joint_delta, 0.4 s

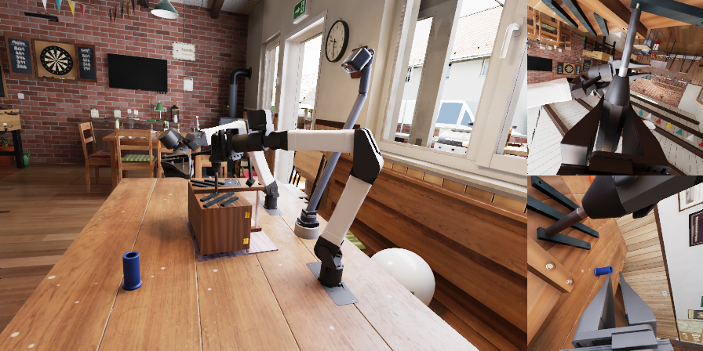R joints 18 27 78 26 30 65, 459 5 245, 9 94 -32, 23 29 93, 14. L joints 44 -16 112 5 92 1, 373 8 302, 74 -65 -20, 66 75 -1, 34. Camera 474 923 483, -28 -93 -24, -96 27 7

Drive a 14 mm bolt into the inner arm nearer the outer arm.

L500500500500500500489
